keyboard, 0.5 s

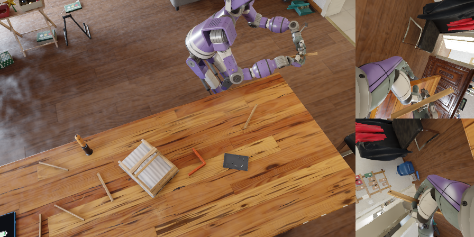R 761 1456 1396, 70 -20 68, 46 86 -23, 3, tips 18 33 106, 18 58 108, 6 45 63, -10 43 56. L 780 1496 1456, -13 -17 -98, -46 -86 21, 12, tips 17 -28 106, 17 -67 107, 6 -43 74, -10 -40 66. Base. Camera 2397, -6 84 53, 100 7 0

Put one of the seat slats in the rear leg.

R> d1 r1 w3 i1 x3
